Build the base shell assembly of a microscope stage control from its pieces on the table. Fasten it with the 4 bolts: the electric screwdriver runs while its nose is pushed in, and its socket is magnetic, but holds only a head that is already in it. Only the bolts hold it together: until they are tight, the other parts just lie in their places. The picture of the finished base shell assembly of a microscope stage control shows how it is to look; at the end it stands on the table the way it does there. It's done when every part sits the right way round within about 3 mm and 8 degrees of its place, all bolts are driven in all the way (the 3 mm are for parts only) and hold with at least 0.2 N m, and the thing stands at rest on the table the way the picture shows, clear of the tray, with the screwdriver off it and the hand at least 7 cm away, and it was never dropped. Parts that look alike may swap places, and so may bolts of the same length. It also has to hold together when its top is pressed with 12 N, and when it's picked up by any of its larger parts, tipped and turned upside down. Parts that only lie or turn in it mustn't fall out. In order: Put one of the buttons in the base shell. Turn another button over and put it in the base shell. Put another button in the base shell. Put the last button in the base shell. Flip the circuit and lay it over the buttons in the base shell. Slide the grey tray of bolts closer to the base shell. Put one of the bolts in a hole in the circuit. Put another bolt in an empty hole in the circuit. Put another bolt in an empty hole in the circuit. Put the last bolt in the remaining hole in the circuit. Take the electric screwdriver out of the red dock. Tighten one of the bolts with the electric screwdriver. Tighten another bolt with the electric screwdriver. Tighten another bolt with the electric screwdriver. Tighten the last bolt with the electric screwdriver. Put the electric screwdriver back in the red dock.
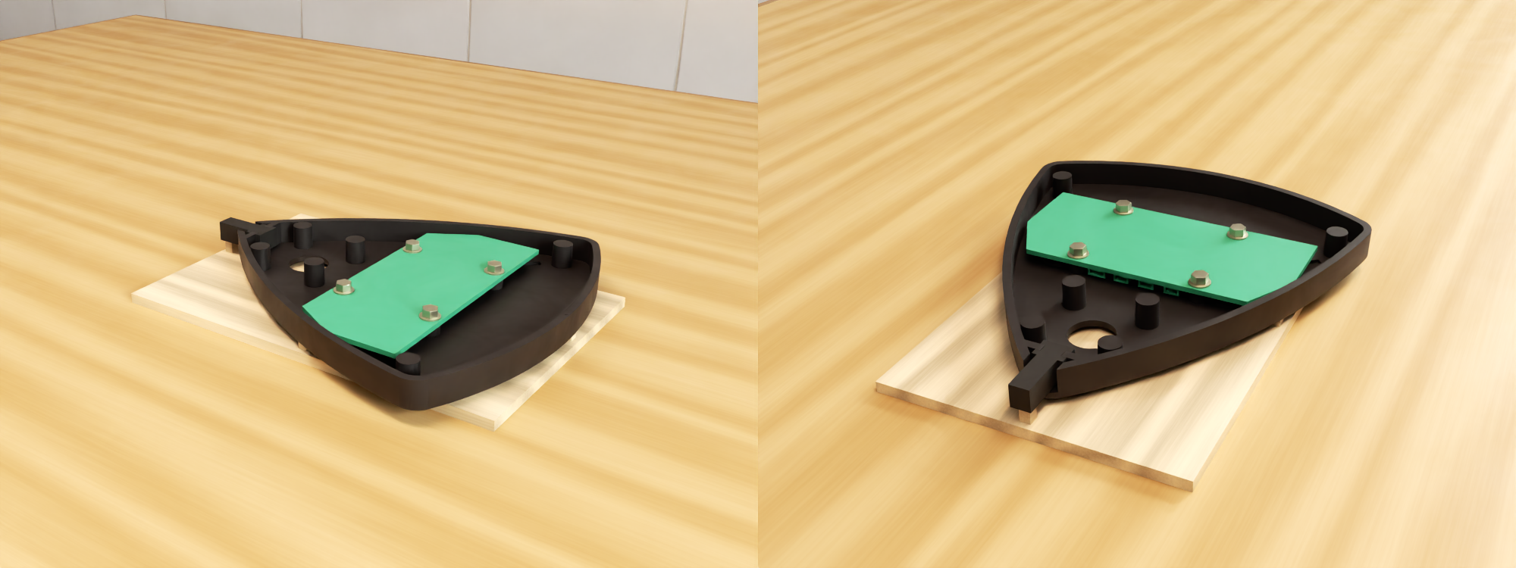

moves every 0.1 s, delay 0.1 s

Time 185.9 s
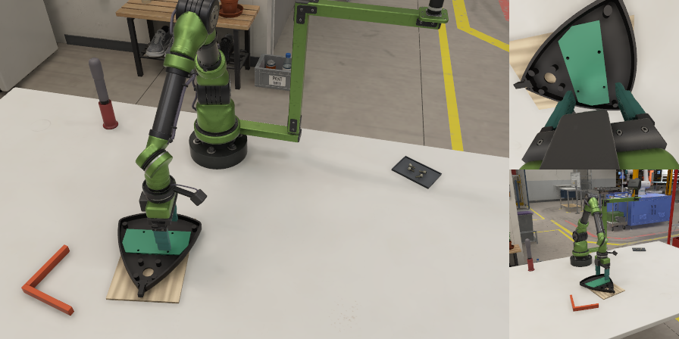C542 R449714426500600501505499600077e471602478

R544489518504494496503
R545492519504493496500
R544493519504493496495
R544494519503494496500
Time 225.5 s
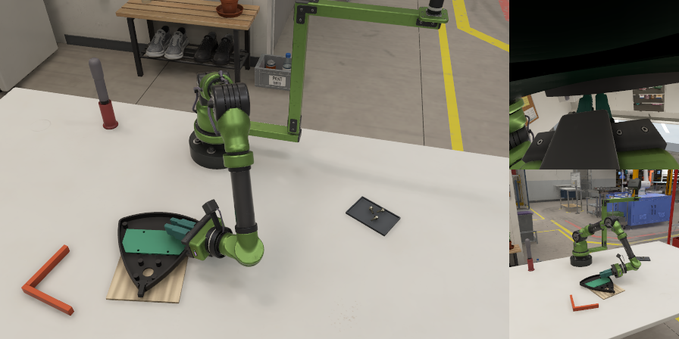C542 R449713431418524551447502415011e487636447

R499502500
R499503500
R499504500
hold
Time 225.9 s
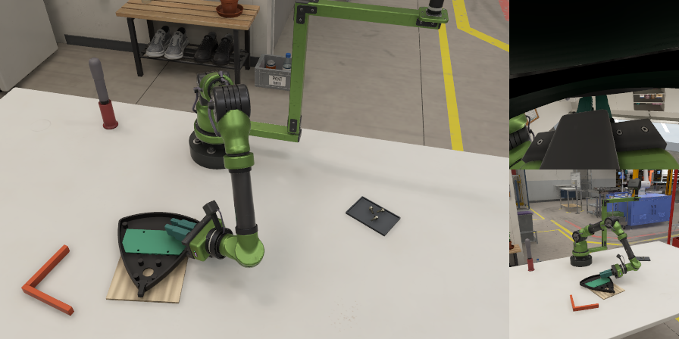C542 R449713431418524552447502415011e488637447

hold
hold
hold
hold
Re512500503
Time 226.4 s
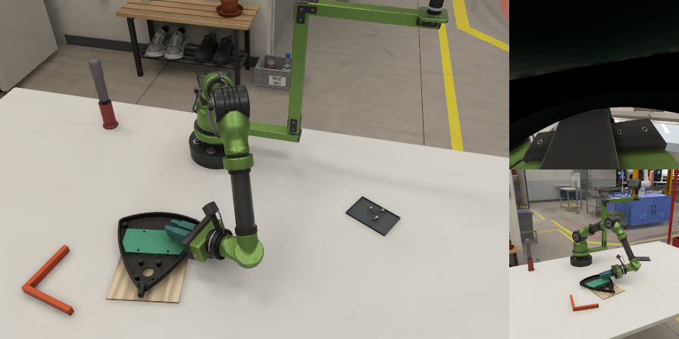C542 R449714431418524551447502415011e487637447

hold
R501500500
hold
hold
R500500500
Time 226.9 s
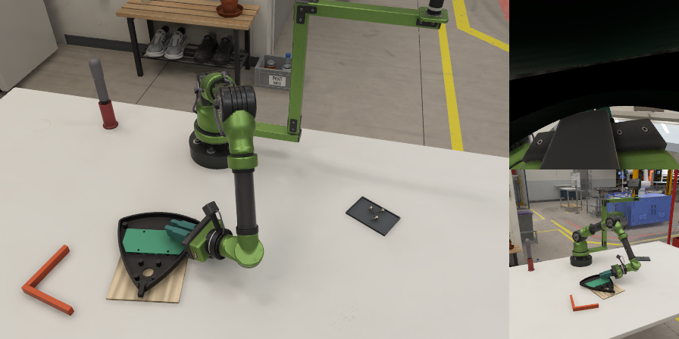C542 R449714432418524551447502415011e490637447

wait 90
R500500500500500500514
R500500500500500500506
hold
hold
hold
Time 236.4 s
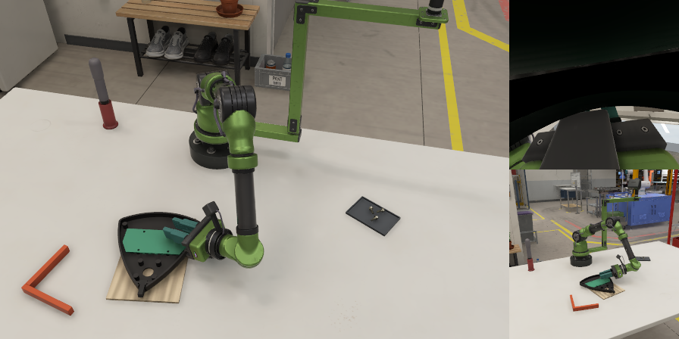C542 R449714432418524551447502415021e490637447

hold
R500499500
R502491500
R506480501499500500500
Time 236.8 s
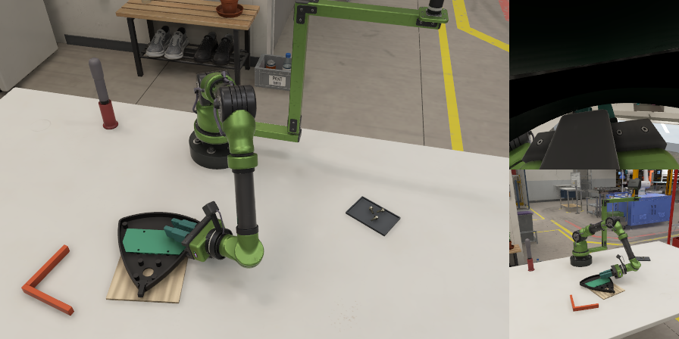C542 R449713432418524551447502415017e490637447

R519477504495501498500
R534481506489502495505
R544486508486503493500
R547490510485503492500
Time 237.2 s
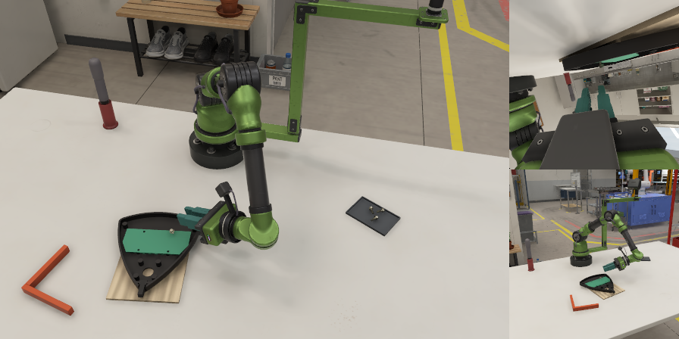C542 R460704434420535549446495416017e492628453

R548494510485504492500
R549497508486505492504
R548499509486506492500
R547499510485506491500
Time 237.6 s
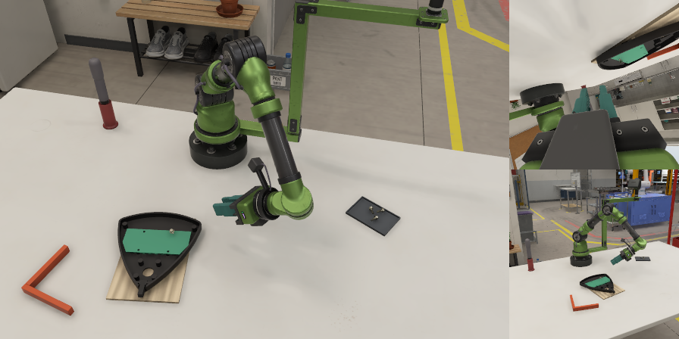C542 R482702438429555544439483422022e495619462

R547499510486506491500
R547500510486507491500
R547501510486507490500
R546501509486507490500
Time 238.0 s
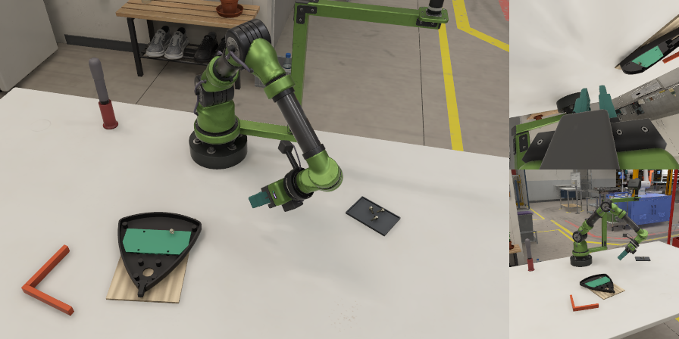C542 R500702442440571537431477432021e496613468

R546501508487508490500
R546502508487509489504
R546503509488509489500
R547503509488508489500
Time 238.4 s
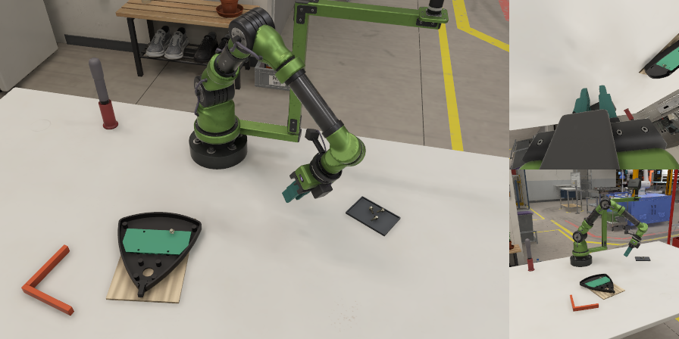C542 R523703447458587526418476448021e498610473

R547503509488508489500
R545503509489509489504
R545506508490509488500
R547509508491509488500
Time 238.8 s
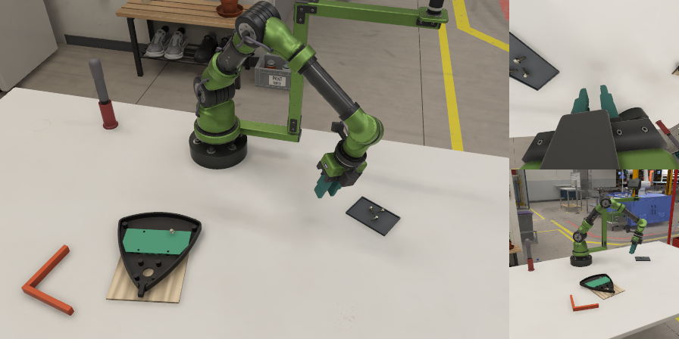C542 R544704451476596514409482463025e501609478

R548511508491509489500
R547513508492508489500e513508498
R542517507493507490503e510512491
R536521507495506492500e511515488
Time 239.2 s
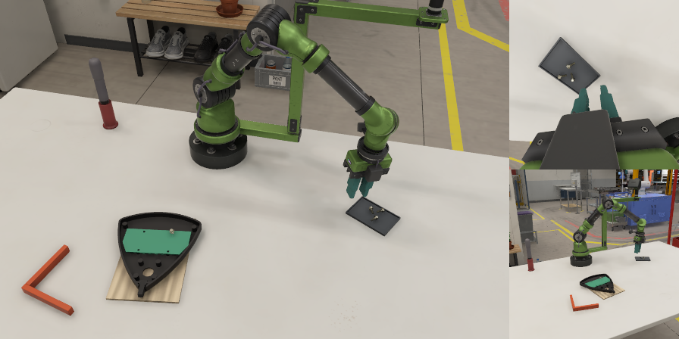C542 R565710455493600504403494476025e507611479

R524522505497503495500
R511522502499501498494
R503515500
hold
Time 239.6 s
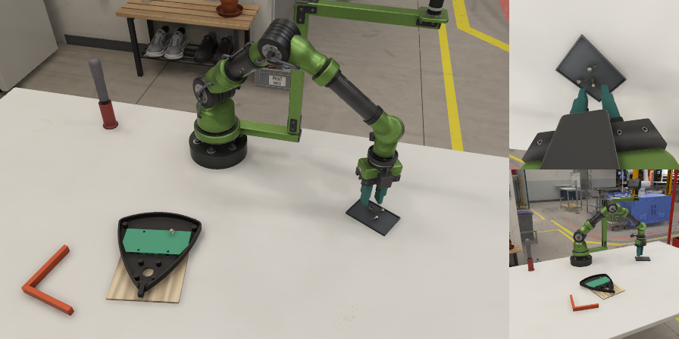C542 R574719457499600500402499481028e512617475

R500501500500499500504
hold
hold
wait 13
R499504499499500499500
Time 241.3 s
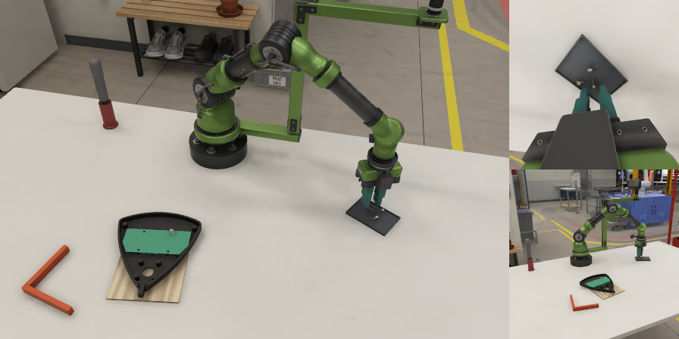C542 R574719457499600500402499480022e513618475

R499507499
R499507499
R500505500
R500503500
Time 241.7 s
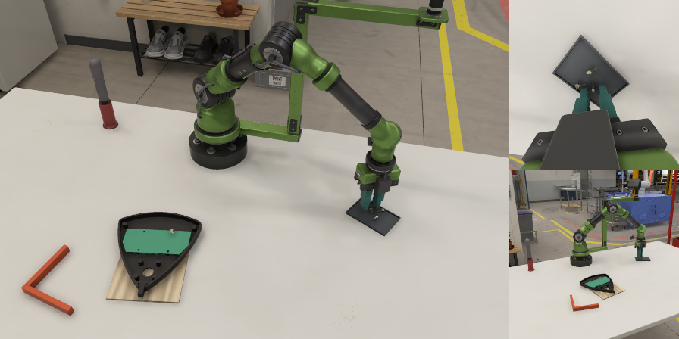C542 R574722456500600500402500480022e513618474

R500502500500500500497
hold
hold
hold
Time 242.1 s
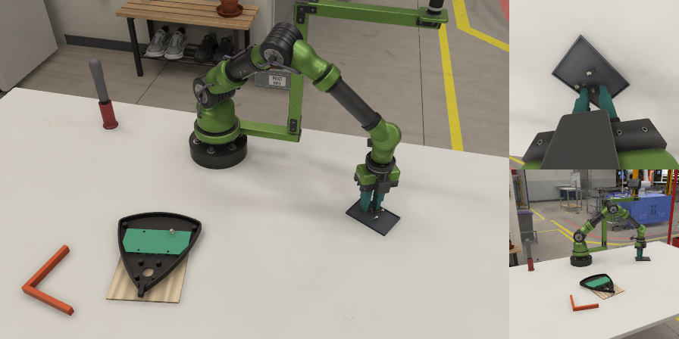C542 R574723456500600500402500480022e514619474

hold
R500500500500500500497
hold
R500500500500500500497
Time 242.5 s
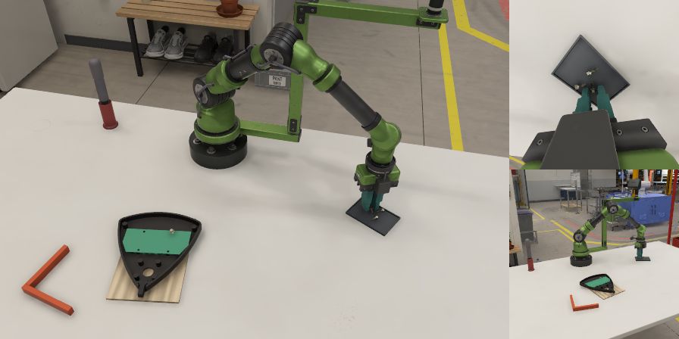C542 R574723456500600500402500480016e514619474

hold
R500500500500500500497
hold
hold
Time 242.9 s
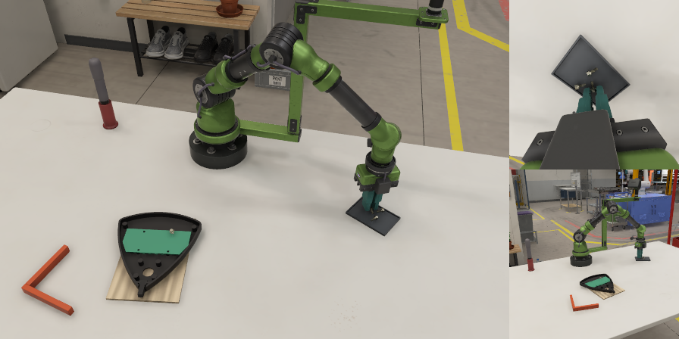C542 R574723456500600500402500480011e514619474

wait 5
Re506497511
hold
hold
hold
